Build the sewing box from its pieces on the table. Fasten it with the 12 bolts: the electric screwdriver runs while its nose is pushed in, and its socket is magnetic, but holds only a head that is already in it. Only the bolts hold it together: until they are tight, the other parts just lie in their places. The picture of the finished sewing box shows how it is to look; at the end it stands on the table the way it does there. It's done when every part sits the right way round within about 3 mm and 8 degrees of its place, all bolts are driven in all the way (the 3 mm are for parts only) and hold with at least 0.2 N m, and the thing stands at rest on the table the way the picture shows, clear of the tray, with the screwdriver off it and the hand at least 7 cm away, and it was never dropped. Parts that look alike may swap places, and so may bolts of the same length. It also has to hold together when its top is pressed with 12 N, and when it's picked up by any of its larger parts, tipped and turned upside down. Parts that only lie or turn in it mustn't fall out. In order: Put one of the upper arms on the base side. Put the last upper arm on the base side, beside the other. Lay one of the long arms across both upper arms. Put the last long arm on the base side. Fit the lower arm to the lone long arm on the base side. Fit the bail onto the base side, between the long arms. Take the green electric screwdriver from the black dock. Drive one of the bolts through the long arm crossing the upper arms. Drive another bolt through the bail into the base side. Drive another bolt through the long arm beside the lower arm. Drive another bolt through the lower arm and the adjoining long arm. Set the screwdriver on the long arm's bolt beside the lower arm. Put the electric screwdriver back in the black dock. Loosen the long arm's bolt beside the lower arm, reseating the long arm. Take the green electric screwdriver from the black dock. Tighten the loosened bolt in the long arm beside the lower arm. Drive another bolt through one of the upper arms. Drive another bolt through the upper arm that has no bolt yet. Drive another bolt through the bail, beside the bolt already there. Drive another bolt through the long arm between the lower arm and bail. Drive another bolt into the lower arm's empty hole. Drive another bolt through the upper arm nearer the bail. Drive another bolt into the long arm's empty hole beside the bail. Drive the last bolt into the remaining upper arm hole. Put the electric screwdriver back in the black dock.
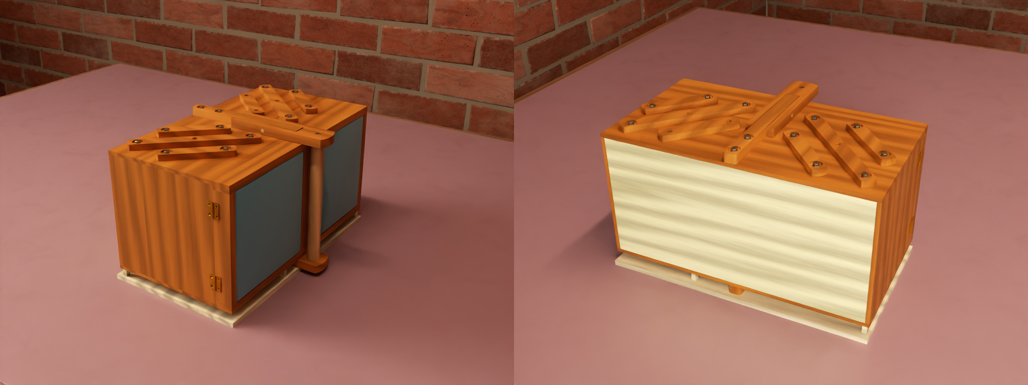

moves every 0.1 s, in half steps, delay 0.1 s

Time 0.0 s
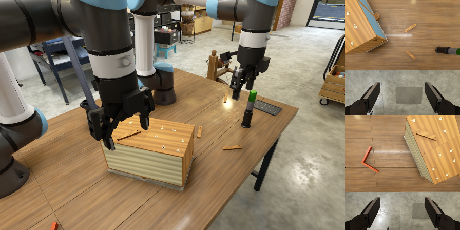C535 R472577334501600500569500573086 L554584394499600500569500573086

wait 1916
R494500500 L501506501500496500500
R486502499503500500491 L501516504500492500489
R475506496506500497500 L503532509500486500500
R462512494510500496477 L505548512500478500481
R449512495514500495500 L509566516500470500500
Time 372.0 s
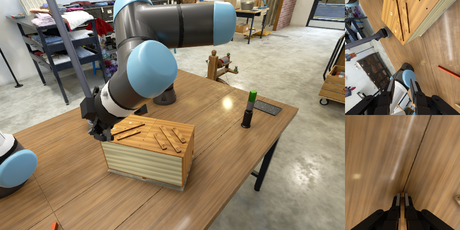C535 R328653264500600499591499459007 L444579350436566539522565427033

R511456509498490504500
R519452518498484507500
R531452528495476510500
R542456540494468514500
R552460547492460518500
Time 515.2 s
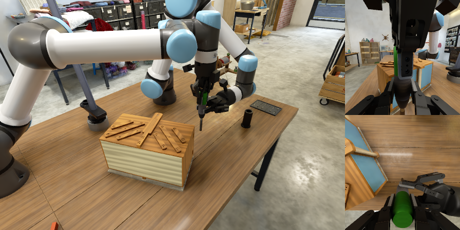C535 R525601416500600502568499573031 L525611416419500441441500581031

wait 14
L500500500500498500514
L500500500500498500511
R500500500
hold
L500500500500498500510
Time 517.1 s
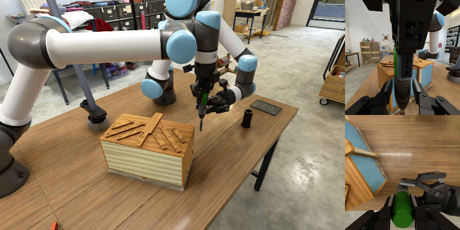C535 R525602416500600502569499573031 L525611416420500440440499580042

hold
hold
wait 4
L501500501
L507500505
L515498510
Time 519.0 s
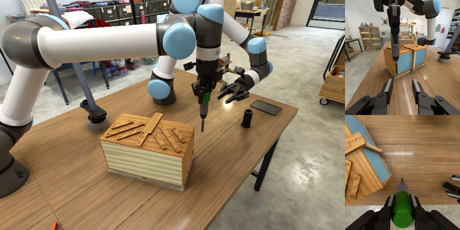C535 R525594405500600502569498573031 L554613439424528442440500580035

R502452422 L570516558515500481495
R503454421 L570524558513500482500
R504454422 L569530554513502485496
R506452424 L567534552510502488500
R504454422 L569536554509500489495
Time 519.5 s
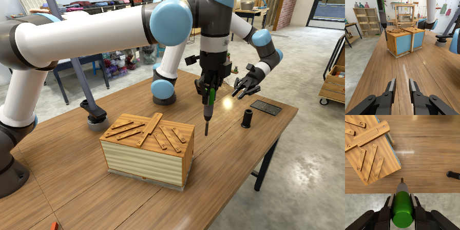C535 R525583385500600502569498573031 L572618453429546446440500580029

R496456425 L570536555507500490500
R487456427 L572536554506500492494
R473458432 L569536554505500493500
R456464435 L566534556505500493500
R444468440 L563532556
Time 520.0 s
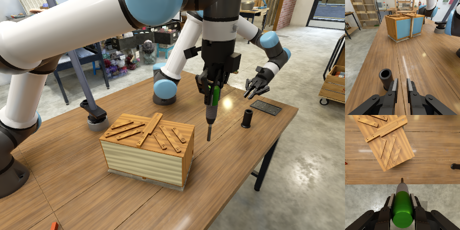C535 R523571365500600502569498573031 L591627468433554449439500580018

R436470442 L563532553
R431472446 L563534553
R431472449 L567534555
R430472451 L566536553499500501500
R430472451 L560534550498498504500
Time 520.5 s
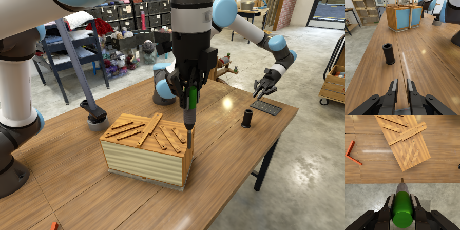C535 R505563349501600502569498573031 L609636484434556450440500580018

R428470449 L551536540497498503500
R427472448 L541538530497500503500
R430472448 L525534518497500503500
R433474448 L511528509
R433476448 L503520503
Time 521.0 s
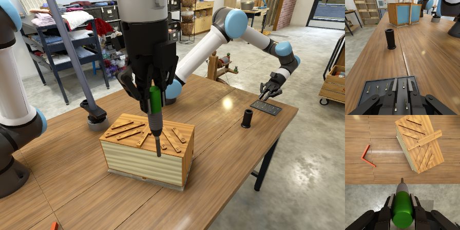C535 R485556335501600502569498573031 L622646494433553448439500579018

R431476449 L499514499500500500500
R433476451
R434474455 L499502499
R442476461
R455480466
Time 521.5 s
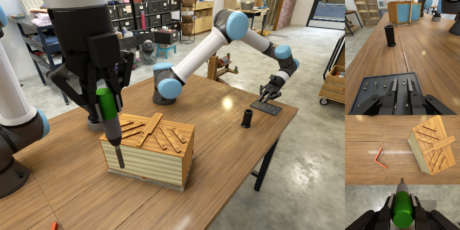C535 R466550321501600502569498573031 L622649494433553448439500579018

R468488475
R479492484
R490496493
hold
hold
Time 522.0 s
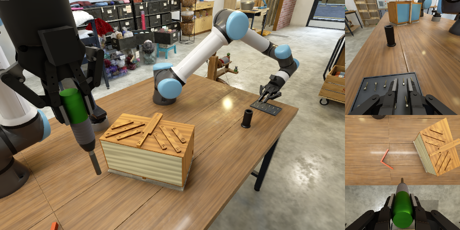C535 R458547315500600502569499573031 L622649494433553448439500579018

hold
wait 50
L500502500
L500504500500500500492
L497508500
L493510498500498500500
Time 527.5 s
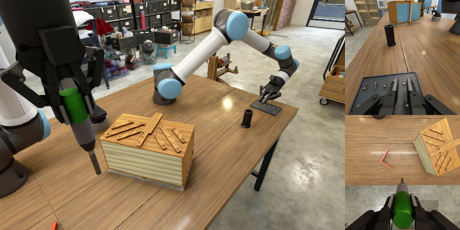C535 R458547315500600501569499573031 L622650494433553448439500579009

L489510494500496500500
L487508495500496500500
L489510497
L492510497500498500500
L497506497
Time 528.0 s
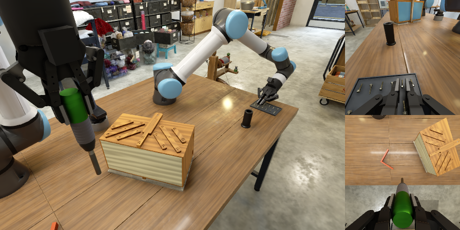C535 R458547315500600501569499573031 L619653493434552446437500578010

L500506500
hold
L500502500
hold
L500502500500500500490
hold
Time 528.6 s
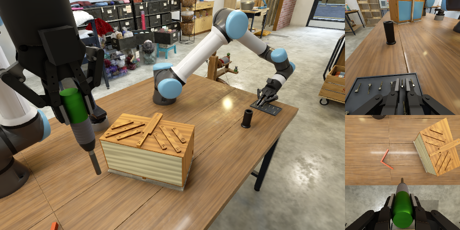C535 R458547315500600501569499573031 L619654493434552446437500577010

hold
hold
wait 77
L500498500
L499496499
L497488497
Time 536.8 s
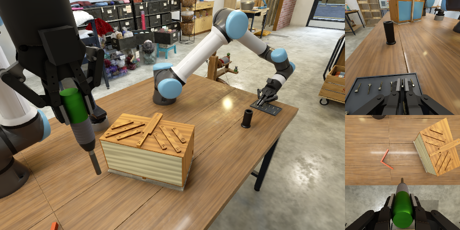C535 R458547315500600501569499573031 L619654493434552446437500577006

L497480497499502499500
L493468490497506494500
L482460478495512491500
L472456466489522485500
R500498500 L461456457484530482500
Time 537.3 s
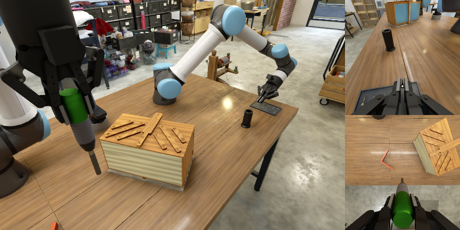C535 R458547315500600501569499573031 L615645488433555450445509583006

L454456450481534479500
L447456443478538477500
L446456441478540477500
L446456441478540477500
L448456441477540478500
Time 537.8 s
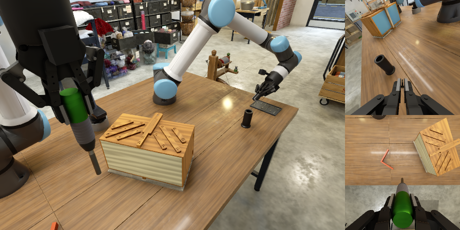C535 R458547315500600501569499573031 L601633473430561462481535592006

L453456443475540479500
L453458443475542479500
L450458443475542479500
L450458443475542482500
L450456440475542482500
